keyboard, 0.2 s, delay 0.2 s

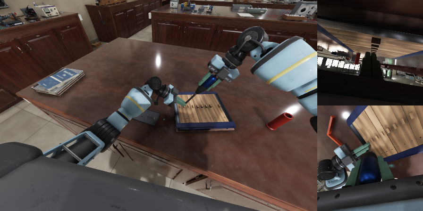R 217 316 392, -43 90 4, 84 41 -36, 35. L 141 452 401, 81 58 -9, 11 0 99, 1. Base. Head 12 50. Camera 521, 0 76 65, 100 0 0

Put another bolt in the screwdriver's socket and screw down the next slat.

R> x10 L> z13
